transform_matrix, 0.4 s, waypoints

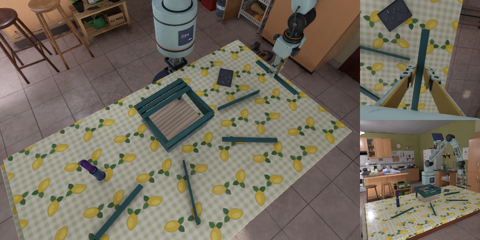R 709 230 169, 2 6 -100, 2 100 6, 25. Base. Camera 1077 -705 1050, -41 28 -87, 57 82 0
matrix: -0.999 0.025 0.024 0.709 0.026 0.998 0.063 0.230 -0.022 0.063 -0.998 0.169; gripper: 0.025
base: 0.000 0.000 0.000

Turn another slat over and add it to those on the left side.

matrix: -0.913 -0.405 -0.040 0.669 -0.407 0.909 0.084 0.215 0.003 0.093 -0.996 0.244; gripper: 0.000
base: 0.000 -0.002 0.000
